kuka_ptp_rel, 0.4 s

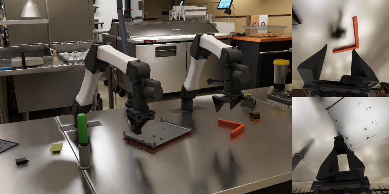R joints 23 31 74 74 90 19, 394 -140 840, 1 0 -100, -7 100 0, 24. L joints 2 24 79 76 91 2, 400 292 864, 2 2 -100, 0 100 2, 75. Camera 1538 -589 1307, -89 38 -26, 40 92 -2

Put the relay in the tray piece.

R: PTP_REL {A1 10.22, A2 14.33, A3 -22.43, A4 7.48, A5 0.00, A6 -1.54}
R: GRIP(14.2)
